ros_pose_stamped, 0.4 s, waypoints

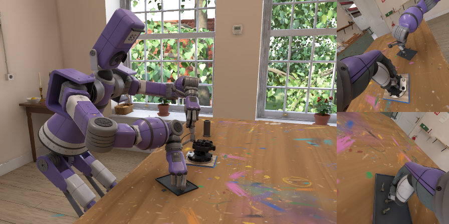R 546 -214 759, 0 1 -100, 45 -89 -1, 0, tips 18 36 106, 18 58 108, 6 44 74, -10 40 66. L 491 83 917, -5 -16 -99, -49 86 -11, 13, tips 12 -31 124, 22 -54 122, 5 -66 124, -10 -44 55. Base. Camera 816 -1068 1256, -34 91 -22, 94 34 -1
right_pose: {position: {x: 0.5458, y: -0.2135, z: 0.7590}, orientation: {x: -0.972, y: -0.233, z: -0.002, w: 0.003}}
right_gripper: {position: 0.0000}
right_thumb: {thumb_x: 0.0180, thumb_y: 0.0362, thumb_z: 0.1060}
right_index: {index_x: 0.0183, index_y: 0.0585, index_z: 0.1077}
right_middle: {middle_x: 0.0062, middle_y: 0.0437, middle_z: 0.0743}
right_ring: {ring_x: -0.0101, ring_y: 0.0401, ring_z: 0.0656}
left_pose: {position: {x: 0.4907, y: 0.0829, z: 0.9171}, orientation: {x: 0.253, y: -0.964, z: 0.070, w: 0.044}}
left_gripper: {position: 0.0133}
left_thumb: {thumb_x: 0.0117, thumb_y: -0.0314, thumb_z: 0.1236}
left_index: {index_x: 0.0223, index_y: -0.0538, index_z: 0.1222}
left_middle: {middle_x: 0.0046, middle_y: -0.0656, middle_z: 0.1237}
left_ring: {ring_x: -0.0103, ring_y: -0.0438, ring_z: 0.0555}
base: {forward: 0.0000, left: 0.0000, turn_left: 0.000}

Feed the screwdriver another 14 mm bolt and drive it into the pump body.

right_pose: {position: {x: 0.5455, y: -0.2134, z: 0.7587}, orientation: {x: -0.972, y: -0.233, z: -0.002, w: 0.003}}
right_thumb: {thumb_x: 0.0181, thumb_y: 0.0362, thumb_z: 0.1061}
right_index: {index_x: 0.0183, index_y: 0.0590, index_z: 0.1081}
right_middle: {middle_x: 0.0061, middle_y: 0.0432, middle_z: 0.0737}
right_ring: {ring_x: -0.0101, ring_y: 0.0404, ring_z: 0.0651}
left_pose: {position: {x: 0.4702, y: 0.1063, z: 0.9155}, orientation: {x: 0.234, y: -0.956, z: 0.179, w: -0.006}}
left_gripper: {position: 0.0000}
left_thumb: {thumb_x: 0.0101, thumb_y: -0.0501, thumb_z: 0.1167}
left_index: {index_x: 0.0226, index_y: -0.0567, index_z: 0.1226}
left_middle: {middle_x: 0.0052, middle_y: -0.0488, middle_z: 0.1163}
left_ring: {ring_x: -0.0101, ring_y: -0.0427, ring_z: 0.0556}
base: {forward: -0.0001, left: 0.0002, turn_left: 0.000}
